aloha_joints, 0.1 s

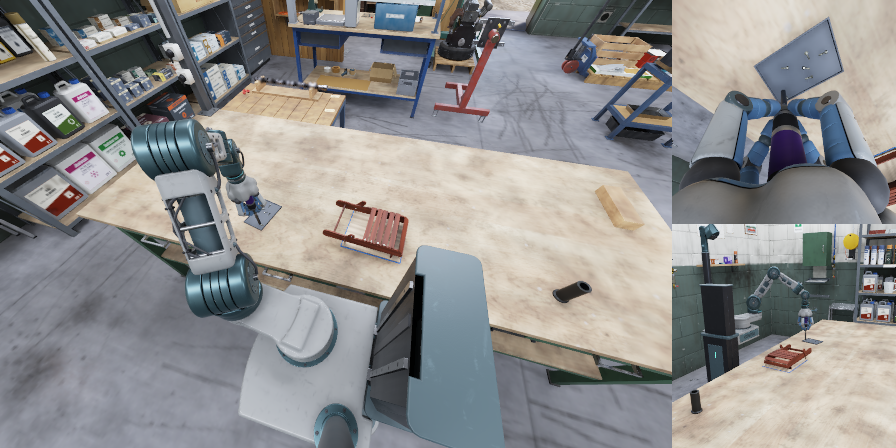R joints 6 54 29 104 2 46 116, 416 -366 111, -1 -3 -100, -100 -5 1, 20, tips 0 -19 155, 20 0 156, 0 19 156, -20 0 154. Torso joints 575. Base. Head -75 54. Camera -41 92 778, 15 -57 -81, -97 -26 0
[0.102, 0.949, 0.499, 1.818, 0.029, 0.801, 2.018, 0.12, 0.000, -0.019, 0.155, 0.020, 0.000, 0.156, 0.000, 0.019, 0.156, -0.020, 0.000, 0.154, 0.575, 0.000, 0.000, 0.000, -1.310, 0.942]

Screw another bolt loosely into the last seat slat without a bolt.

[0.102, 0.955, 0.486, 1.826, 0.029, 0.804, 2.010, 0.03, 0.001, 0.000, 0.145, -0.021, 0.001, 0.125, 0.004, -0.020, 0.126, 0.016, 0.001, 0.128, 0.575, 0.000, 0.000, 0.000, -1.309, 0.942]
